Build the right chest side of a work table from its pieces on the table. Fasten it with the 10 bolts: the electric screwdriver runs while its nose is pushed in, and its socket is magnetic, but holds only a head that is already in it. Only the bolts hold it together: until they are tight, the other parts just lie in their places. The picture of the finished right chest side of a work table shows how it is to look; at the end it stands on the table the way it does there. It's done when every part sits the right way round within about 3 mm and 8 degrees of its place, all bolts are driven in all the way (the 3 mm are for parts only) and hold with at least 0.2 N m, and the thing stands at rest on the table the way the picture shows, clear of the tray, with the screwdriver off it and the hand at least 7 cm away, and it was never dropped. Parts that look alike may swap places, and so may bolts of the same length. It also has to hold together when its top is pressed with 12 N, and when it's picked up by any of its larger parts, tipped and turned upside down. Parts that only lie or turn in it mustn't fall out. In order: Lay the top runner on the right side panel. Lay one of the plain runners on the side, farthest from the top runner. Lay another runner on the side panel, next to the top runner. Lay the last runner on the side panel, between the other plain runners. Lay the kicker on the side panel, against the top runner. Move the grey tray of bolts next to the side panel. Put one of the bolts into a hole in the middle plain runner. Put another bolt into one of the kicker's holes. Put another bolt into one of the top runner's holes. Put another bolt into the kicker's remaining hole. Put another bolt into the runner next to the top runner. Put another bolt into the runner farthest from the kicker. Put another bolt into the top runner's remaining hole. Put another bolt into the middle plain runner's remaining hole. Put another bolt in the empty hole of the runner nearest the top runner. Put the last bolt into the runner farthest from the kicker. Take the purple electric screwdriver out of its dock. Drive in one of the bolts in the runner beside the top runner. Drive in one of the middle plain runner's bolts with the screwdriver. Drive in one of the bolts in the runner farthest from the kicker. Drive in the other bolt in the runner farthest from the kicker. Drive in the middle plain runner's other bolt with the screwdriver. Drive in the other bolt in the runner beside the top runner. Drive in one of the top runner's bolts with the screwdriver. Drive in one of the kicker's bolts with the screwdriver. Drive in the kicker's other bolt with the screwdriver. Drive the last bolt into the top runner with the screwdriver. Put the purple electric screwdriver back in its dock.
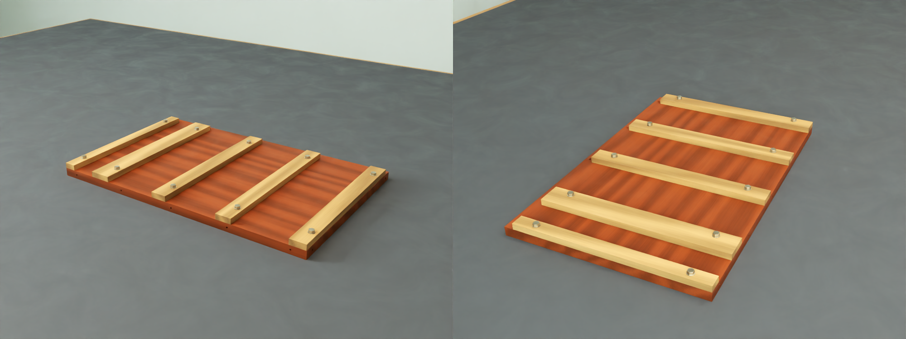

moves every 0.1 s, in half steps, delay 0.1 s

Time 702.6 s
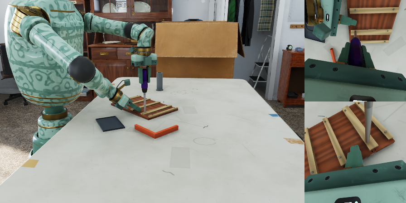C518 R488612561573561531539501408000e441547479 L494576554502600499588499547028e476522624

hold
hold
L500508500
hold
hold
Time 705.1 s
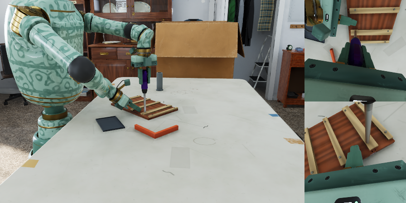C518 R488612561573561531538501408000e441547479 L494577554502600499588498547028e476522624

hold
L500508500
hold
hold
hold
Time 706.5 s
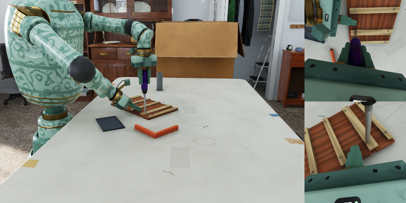C518 R488612561573561531539501408000e441547479 L494577554502600499588499547027e477518624

L500478500
L500458500
L502464499
hold
hold
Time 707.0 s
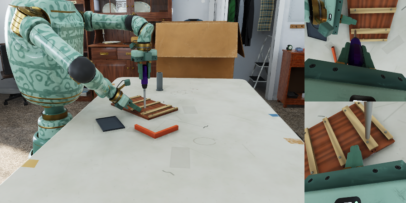C518 R488612561573561531538501408000e441547479 L495570554502600499588499547028e478511624

R497516499 L500500500
hold
hold
hold
hold
hold
hold
hold
hold
R497514497
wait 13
R497512499 L500492500
R497506497 L500466500
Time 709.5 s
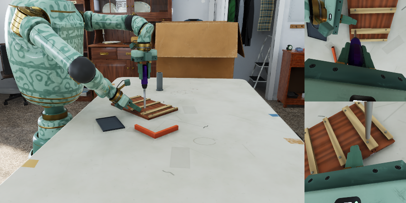C518 R488612561573561531539501408000e441547479 L494571554502600499588499547028e478511624

R494498496 L502438504
R492486497 L503420512
R490472497 L503414523
R487466494 L504424546
R485466491500500500540 L507442571
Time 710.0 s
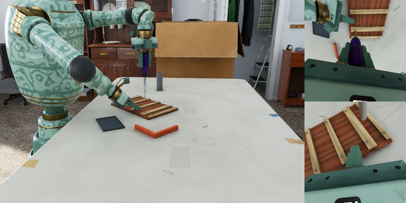C518 R486609560572562531538501408000e442545477 L495555557502600499588499547028e478501627

R486468486 L512466588
R485472484 L515482595
R485476480 L515494595
R486478476 L513498596
R484480472 L514500598
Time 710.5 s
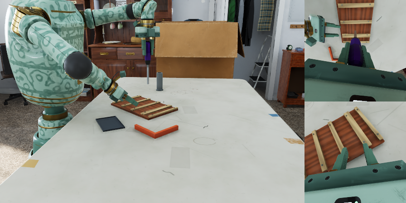C518 R482601556572562531538502408040e440541471 L499546579502600498588499547028e477496648

R484480472 L515500600
R482482473 L516500597
R482482471 L518500596
R484482470e484478472 L515500595
R484482470 L513498596
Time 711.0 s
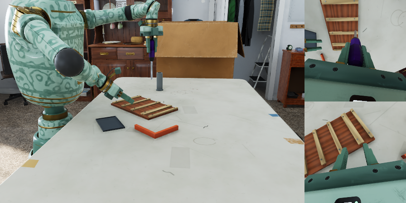C518 R478596548572562531538502408040e435537463 L504547605502600499588499547028e470498669

R484482470 L513500596
R485480469 L515502595
R486482471 L518500596
R485484474 L516498597502500499500
R487484477 L515496595
